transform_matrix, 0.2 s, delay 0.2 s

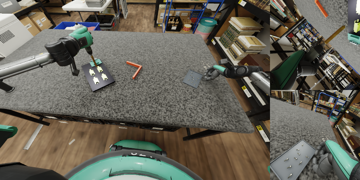R 604 -406 26, 8 32 -95, 97 -26 -1, 1, tips 17 35 106, 18 59 108, 6 43 74, -10 40 66, -21 39 60. L 589 336 278, 75 66 -7, -64 75 18, 0, tips 35 -64 103, 20 -39 66, 5 -38 67, -9 -33 63, -21 -31 61. Base. Camera 136 8 510, 55 7 -83, 10 -99 -1
right matrix: 0.244 0.967 0.077 0.604 0.913 -0.256 0.318 -0.406 0.327 -0.008 -0.945 0.026; gripper: 0.001; thumb: 0.017 0.035 0.106; index: 0.018 0.059 0.108; middle: 0.006 0.043 0.074; ring: -0.010 0.040 0.066; little: -0.021 0.039 0.060
left matrix: -0.166 -0.640 0.750 0.589 0.090 0.748 0.658 0.336 -0.982 0.177 -0.067 0.278; gripper: 0.000; thumb: 0.035 -0.064 0.103; index: 0.020 -0.039 0.066; middle: 0.005 -0.038 0.067; ring: -0.009 -0.033 0.063; little: -0.021 -0.031 0.061
base: 0.000 0.000 0.000

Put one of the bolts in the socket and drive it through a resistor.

right matrix: 0.242 0.967 0.074 0.604 0.919 -0.253 0.303 -0.408 0.312 -0.005 -0.950 0.024; index: 0.018 0.058 0.108; little: -0.021 0.039 0.059
left matrix: -0.170 -0.698 0.695 0.582 0.069 0.695 0.715 0.415 -0.983 0.170 -0.070 0.236; thumb: 0.034 -0.065 0.102; index: 0.021 -0.047 0.057; middle: 0.005 -0.044 0.058; ring: -0.011 -0.040 0.052; little: -0.021 -0.039 0.048
